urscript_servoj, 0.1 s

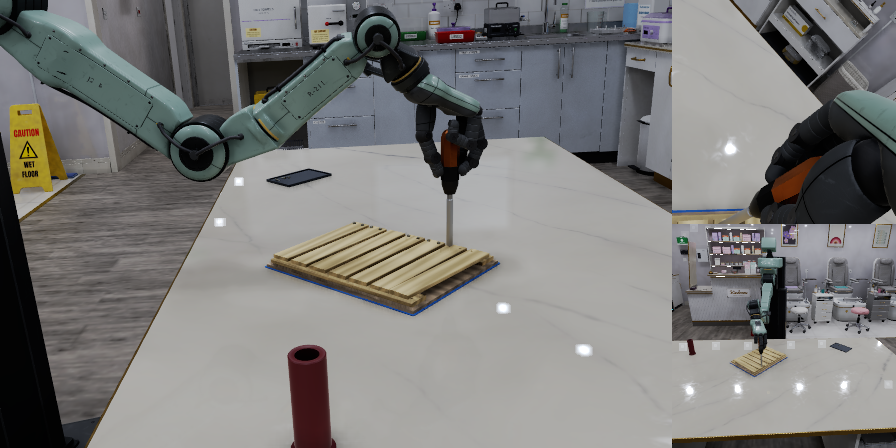R joints -6 46 81 12 -91 -20, 797 130 169, 4 -3 -100, 87 49 2, 19, tips 19 36 148, 32 72 149, 8 76 150, -14 52 67. Torso joints 521. Base. Camera 870 -999 445, -23 92 -32, 97 22 -5
servoj([-0.0986, 0.8005, 1.4178, 0.2127, -1.5797, -0.3558])
rq_move(214)
set_thumb([0.019, 0.036, 0.148])
set_index([0.032, 0.072, 0.149])
set_middle([0.008, 0.076, 0.150])
set_ring([-0.014, 0.052, 0.067])
set_torso([0.521])
set_base([0.000, 0.000, 0.0000])

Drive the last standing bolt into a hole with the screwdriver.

servoj([-0.0988, 0.7971, 1.4108, 0.2111, -1.5742, -0.3573])
rq_move(246)
set_thumb([0.026, 0.075, 0.131])
set_index([0.027, 0.052, 0.140])
set_middle([0.007, 0.055, 0.140])
set_base([0.000, 0.000, -0.0001])
